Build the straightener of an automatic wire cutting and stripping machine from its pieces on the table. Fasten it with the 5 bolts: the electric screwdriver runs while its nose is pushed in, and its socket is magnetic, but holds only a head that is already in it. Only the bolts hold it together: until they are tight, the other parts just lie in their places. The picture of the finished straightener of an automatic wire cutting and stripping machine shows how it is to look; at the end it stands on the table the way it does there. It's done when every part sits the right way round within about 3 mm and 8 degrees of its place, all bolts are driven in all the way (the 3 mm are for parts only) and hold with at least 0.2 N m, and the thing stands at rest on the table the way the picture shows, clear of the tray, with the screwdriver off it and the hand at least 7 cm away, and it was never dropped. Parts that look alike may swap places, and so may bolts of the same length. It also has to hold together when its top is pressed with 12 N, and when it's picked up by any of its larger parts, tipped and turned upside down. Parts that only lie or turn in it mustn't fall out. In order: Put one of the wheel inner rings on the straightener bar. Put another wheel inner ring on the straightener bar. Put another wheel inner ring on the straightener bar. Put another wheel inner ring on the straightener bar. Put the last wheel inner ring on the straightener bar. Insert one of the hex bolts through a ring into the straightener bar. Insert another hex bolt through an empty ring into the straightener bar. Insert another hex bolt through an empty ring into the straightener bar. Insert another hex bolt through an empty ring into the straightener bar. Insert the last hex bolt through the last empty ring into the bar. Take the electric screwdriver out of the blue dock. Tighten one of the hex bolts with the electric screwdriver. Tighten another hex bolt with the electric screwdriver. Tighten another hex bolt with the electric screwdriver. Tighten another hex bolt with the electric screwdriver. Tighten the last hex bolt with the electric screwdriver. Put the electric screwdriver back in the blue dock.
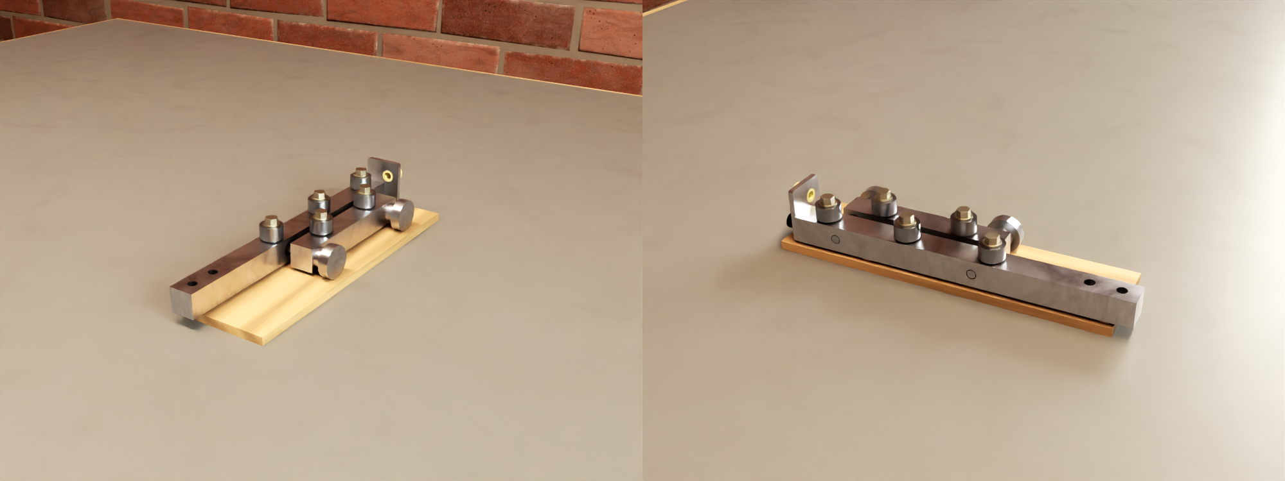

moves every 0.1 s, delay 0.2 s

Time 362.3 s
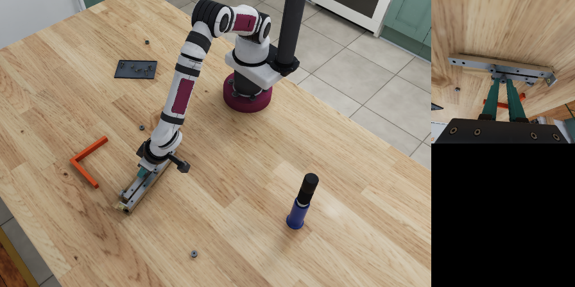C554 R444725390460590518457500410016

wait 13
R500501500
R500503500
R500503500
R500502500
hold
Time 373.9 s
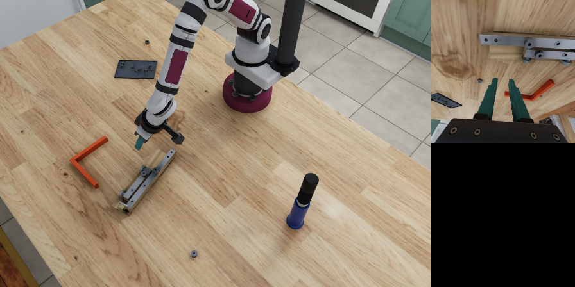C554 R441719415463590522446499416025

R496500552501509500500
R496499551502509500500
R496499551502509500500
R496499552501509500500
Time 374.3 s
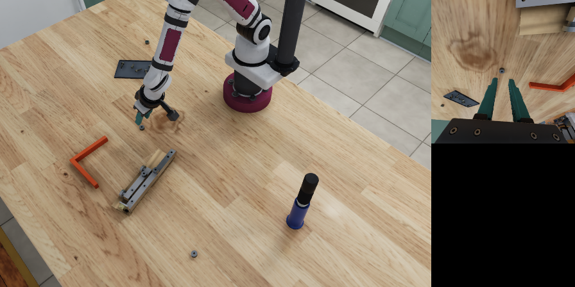C554 R439719435466590526438499422025

R496500553501509500500
R496501552502509500500
R496500551502509501500
R495499552501509501500
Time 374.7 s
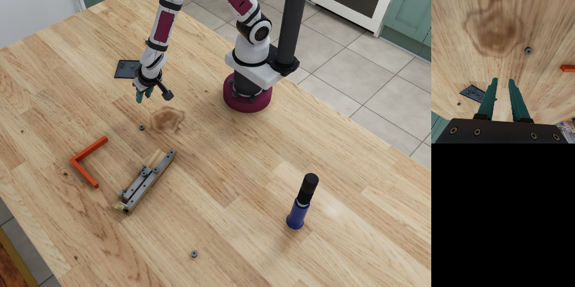C554 R436719460471591531427499432025

R495499553501509500500
R496499553502509500500
R497500552502509501500
R495501551501509501500
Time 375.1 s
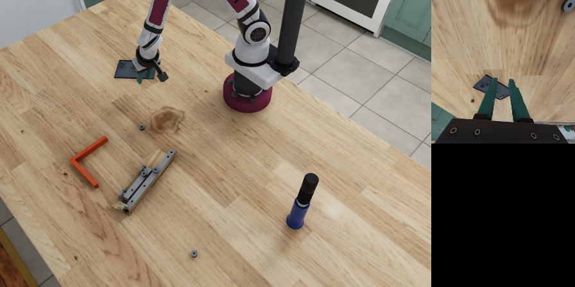C554 R435719480474591534419499441025

R494502551501509500500
R494503551502508500500
R495504552502508500500
R494505552501508500500
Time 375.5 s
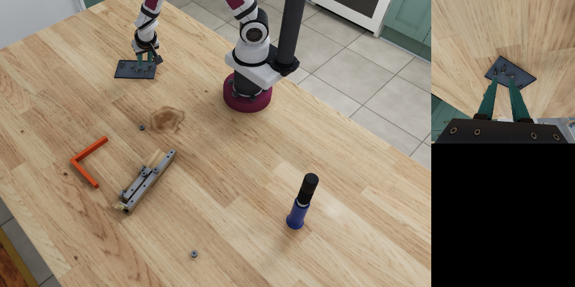C554 R432720506480591537412499453025

R493505552501508501500
R494505551502508501500
R496506549502507500500
R497508542501506500500
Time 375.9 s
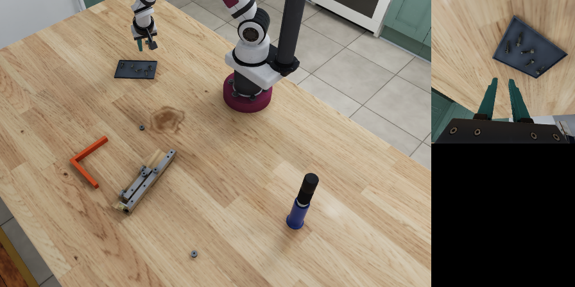C554 R429722528484591539407499464025

R497510535501505500500
R497513522501503500500
R498514511501502501500
R499509504
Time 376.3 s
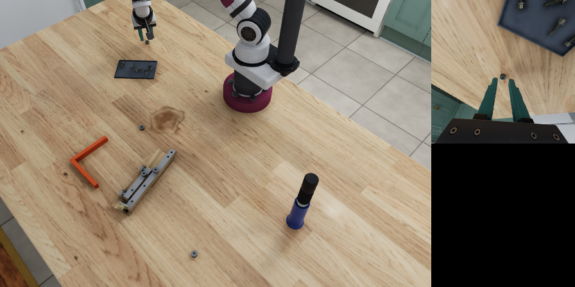C554 R428726546488590541404500473025

R499503501
hold
hold
hold
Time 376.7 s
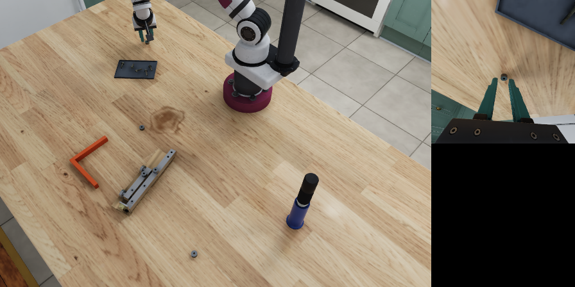C554 R427730549488590542403499475025

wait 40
R500501501
R498502504
R498503504
R499505502
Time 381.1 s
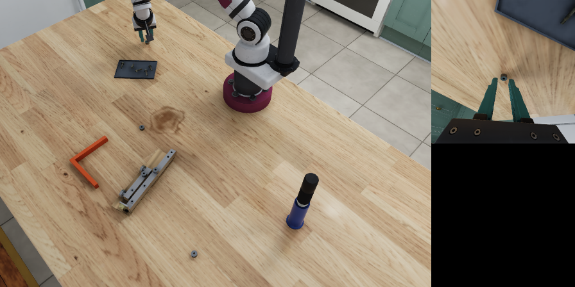C554 R427730549488590542403499475025

R500506500
R500506500
R500504500500500500484
hold
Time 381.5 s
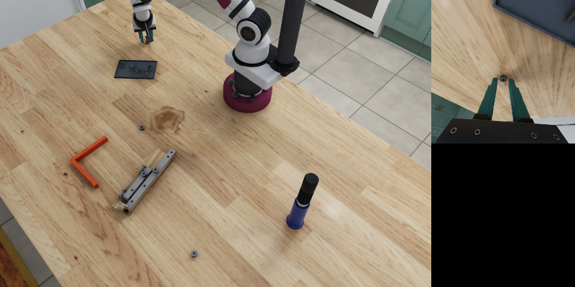C554 R427733550488590542403499475025

hold
R500500500
hold
hold
